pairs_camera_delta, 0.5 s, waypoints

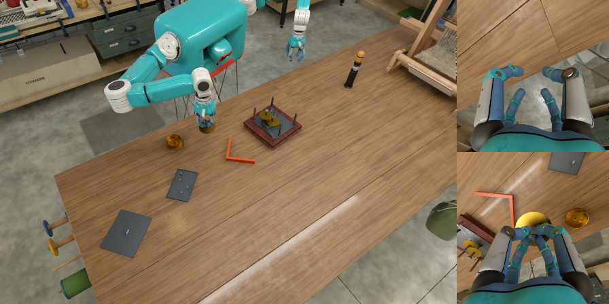R -87 -118 1207, 3 64 77, -67 -56 49, 10, tips 0 -11 123, 12 0 123, 0 12 123, -11 0 123. L 347 -502 1558, 1 62 79, -66 59 -46, 44, tips 0 28 123, 29 0 123, 0 -29 123, -29 0 123. Base. Camera 1845, 0 -62 -79

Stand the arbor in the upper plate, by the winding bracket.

R: position x=+134 y=-88 z=+43 rotation rx=-1.9 ry=-18.8 rz=-29.5 grip=-10 thumb thumb_x=+1 thumb_y=+15 thumb_z=-9 index index_x=-22 index_y=+3 index_z=-14 middle middle_x=+3 middle_y=-23 middle_z=-15 ring ring_x=+20 ring_y=+3 ring_z=-13 | L: position x=+0 y=+1 z=+2 rotation rx=+0.1 ry=-0.1 rz=+0.1 grip=-1 thumb thumb_x=+0 thumb_y=+0 thumb_z=+0 index index_x=+0 index_y=+0 index_z=+0 middle middle_x=+0 middle_y=+0 middle_z=+0 ring ring_x=+0 ring_y=+0 ring_z=+0 | base forward=+0 left=+0 turn_left=+0.0
